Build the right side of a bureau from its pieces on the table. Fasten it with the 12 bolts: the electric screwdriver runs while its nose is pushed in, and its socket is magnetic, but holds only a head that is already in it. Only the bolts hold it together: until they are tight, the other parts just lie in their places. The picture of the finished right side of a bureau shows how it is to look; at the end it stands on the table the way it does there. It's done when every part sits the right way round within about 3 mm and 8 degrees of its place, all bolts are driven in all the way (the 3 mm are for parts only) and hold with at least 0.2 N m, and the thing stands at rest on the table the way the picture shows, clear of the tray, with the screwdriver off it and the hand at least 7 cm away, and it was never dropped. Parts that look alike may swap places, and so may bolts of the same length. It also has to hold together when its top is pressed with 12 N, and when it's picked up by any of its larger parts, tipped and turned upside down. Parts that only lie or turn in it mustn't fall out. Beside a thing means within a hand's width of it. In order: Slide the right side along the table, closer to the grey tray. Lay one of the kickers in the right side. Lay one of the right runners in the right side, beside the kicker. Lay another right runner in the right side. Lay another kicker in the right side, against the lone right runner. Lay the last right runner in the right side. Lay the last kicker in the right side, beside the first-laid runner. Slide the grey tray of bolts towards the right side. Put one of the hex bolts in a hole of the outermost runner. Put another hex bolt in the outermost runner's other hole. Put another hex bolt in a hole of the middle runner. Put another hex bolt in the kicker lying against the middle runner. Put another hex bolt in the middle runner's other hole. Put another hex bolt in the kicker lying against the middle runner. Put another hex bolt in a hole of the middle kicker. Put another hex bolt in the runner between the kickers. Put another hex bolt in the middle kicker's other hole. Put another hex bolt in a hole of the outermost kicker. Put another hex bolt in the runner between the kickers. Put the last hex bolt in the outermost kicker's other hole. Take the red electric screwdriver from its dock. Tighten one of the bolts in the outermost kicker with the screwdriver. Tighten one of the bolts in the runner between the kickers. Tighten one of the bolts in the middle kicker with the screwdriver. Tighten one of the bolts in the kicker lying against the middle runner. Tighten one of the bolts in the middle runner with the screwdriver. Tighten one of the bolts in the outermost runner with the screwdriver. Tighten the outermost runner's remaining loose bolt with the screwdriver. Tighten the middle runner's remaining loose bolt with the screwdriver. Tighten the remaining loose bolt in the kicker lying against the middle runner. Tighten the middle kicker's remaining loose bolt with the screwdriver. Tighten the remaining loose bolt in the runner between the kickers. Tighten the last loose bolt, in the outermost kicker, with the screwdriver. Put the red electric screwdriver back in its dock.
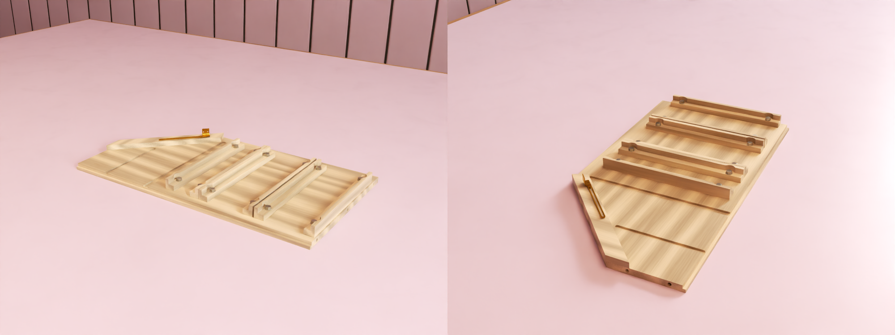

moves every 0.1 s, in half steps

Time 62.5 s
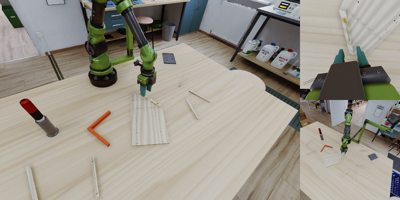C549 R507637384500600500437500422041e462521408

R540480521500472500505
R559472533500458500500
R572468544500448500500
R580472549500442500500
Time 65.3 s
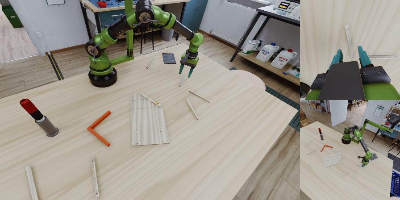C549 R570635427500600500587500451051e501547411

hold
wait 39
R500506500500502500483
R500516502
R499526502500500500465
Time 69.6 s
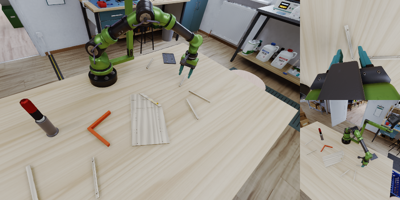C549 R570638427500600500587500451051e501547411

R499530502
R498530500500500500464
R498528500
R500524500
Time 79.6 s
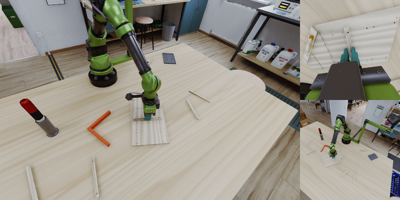C549 R509644346500600500510500400011e468532383

R500488500
R500480500500500500524
R500476500
R500478500500500500529
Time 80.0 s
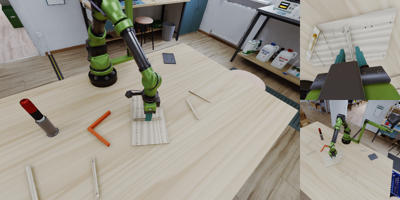C549 R509639346500600500510500400042e466531385

R500482500
R500486500
hold
hold
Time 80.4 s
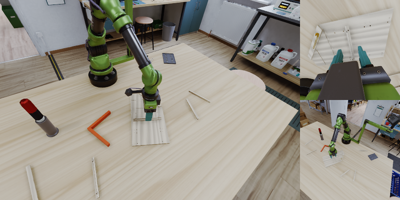C549 R509637346500600500510500400050e465530386

hold
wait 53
R511494504500506500500
R528486506500516500500
R550476511500530500500
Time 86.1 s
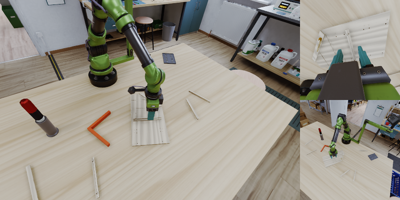C549 R513635347500600500501500400050e467530387

R568468517500544500500
R584468523500552500500
R592474525500558500500
R595480529500560500500
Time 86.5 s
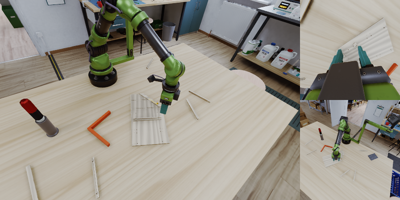C549 R532629352500600500462500408050e475532390

R593484529500560498500
R593490529500562498500
R594496531500564500500
R592502532500564500500
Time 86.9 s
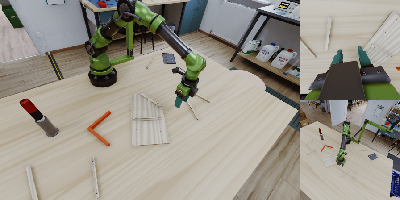C549 R550627358500600500428500430050e488540393

R592508532500564498500
R587518531500560498500
R577530529500554498500
R554534520500538498500
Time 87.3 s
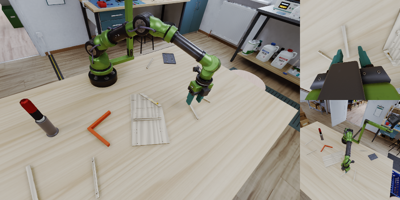C549 R570632365500600501404500472050e501553397

R527532510500518498500
R509520502
R502508500500500500500
hold
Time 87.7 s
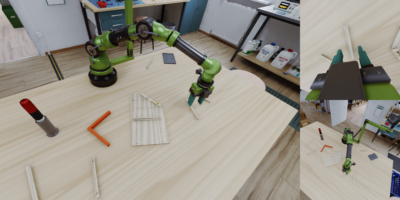C549 R572635366500600501403500476050e504557397

hold
hold
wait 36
R500504500500500500488
R502516501
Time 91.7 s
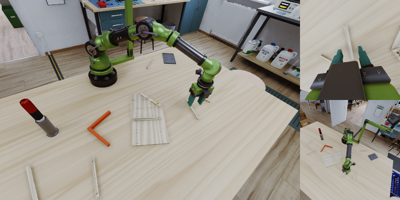C549 R572636366500600500403500476050e504557397

R507530502500500500477
R509534502
R506534501
R502528501
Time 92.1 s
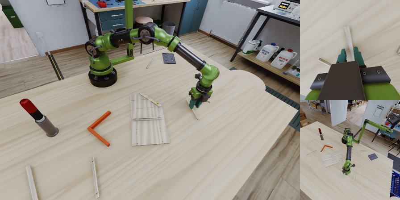C549 R573642366500600500403500476027e506561396

R500520500
R500514500
R502510500
R504504501
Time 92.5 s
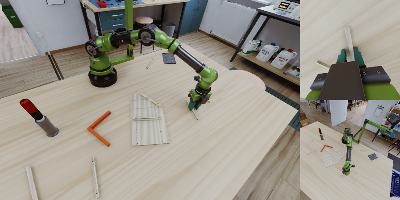C549 R573646366500600500403500476027e506563396

R507498502
R509496502
R509494502
R509494502
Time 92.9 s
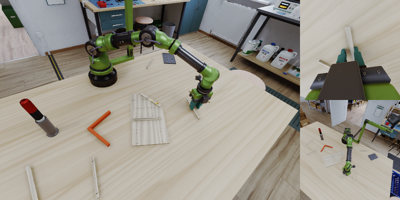C549 R575645366500600500403500476027e507564396

R509494502
R509494502
R509496502
R507498502
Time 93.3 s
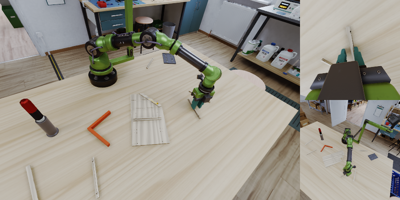C549 R577644367500600501403500476027e508566397

R504496501500500500508
R502486500
R496478499500500500523
R489478496
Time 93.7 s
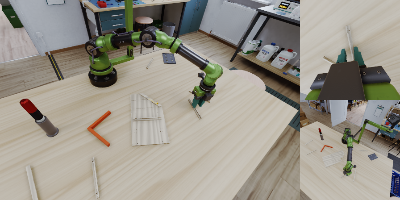C549 R577641367500600500403500476027e508565397

R486484495
R491490498
hold
hold
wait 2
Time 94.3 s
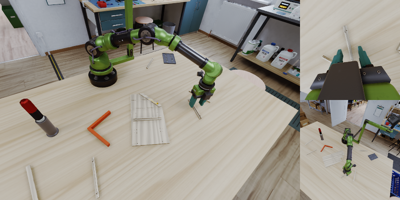C549 R575639367500600501403500476050e506562397

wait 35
R500502500500500500476
R504506499
R506512501500500500464
R504518501
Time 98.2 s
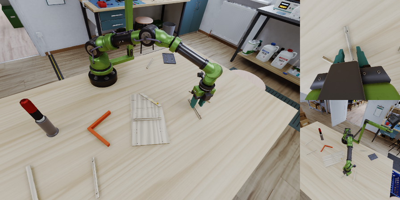C549 R576641367500600500403500476033e507564397

R502524501
R502524501
R502518500
R500510500
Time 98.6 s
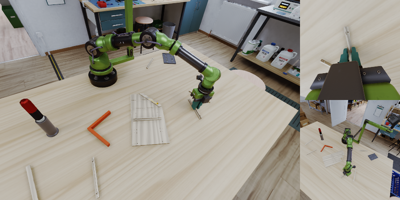C549 R576645367500600500403500476014e508566396

R500504500
hold
R500500500500500500486
hold
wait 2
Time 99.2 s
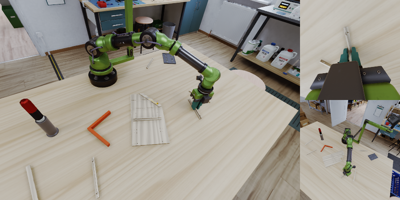C549 R576645367500600500403500476007e508566396

hold
hold
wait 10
R500486500
R498468499500504500500
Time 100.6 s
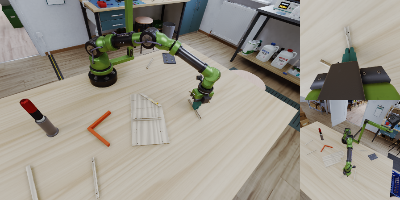C549 R576644367500600501403500476003e508566396

R480452493500516500500
R455444484500534500500
R433446477500552500500
R418458476500562502500
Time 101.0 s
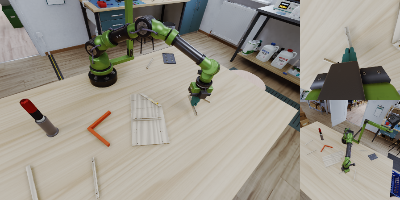C549 R568633364501600500400501499003e501553398

R412470474500566502500
R409478472500568500500
R409484472500568500500
R410490474500568502500
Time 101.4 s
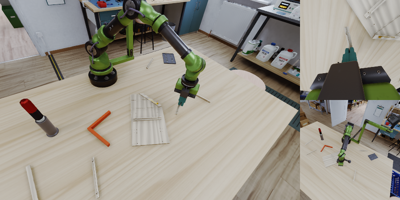C549 R551628359501600500409501542003e491539400

R408496475500568502500
R405502473500568502500
R406508475500568502500
R406514477500566502500
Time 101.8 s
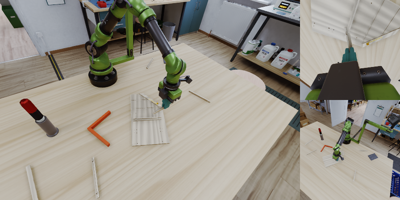C549 R528628352500600500448500585003e483532402

R409524479500564502500
R415532479500560500500
R439534484500542500500
R469530491498520500500
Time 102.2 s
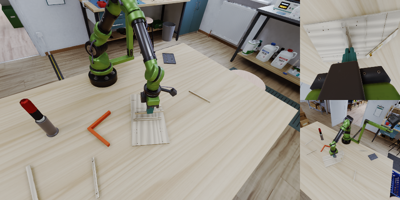C549 R511635348501600501487499599003e480530401

R489520496499508502500
R498508500
hold
R500500500
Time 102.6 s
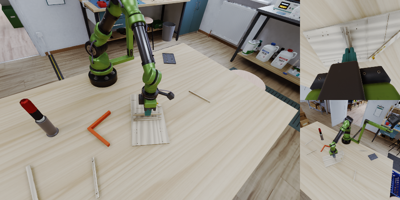C549 R509637348500600500491500600003e481531401

hold
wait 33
R500510500
R500520500
R500524500
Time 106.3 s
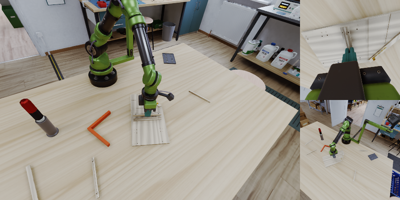C549 R509639348499600500490500600003e482532400

R502522500500500498500
R501516498
R501508496500500500514
R501502498500500500508
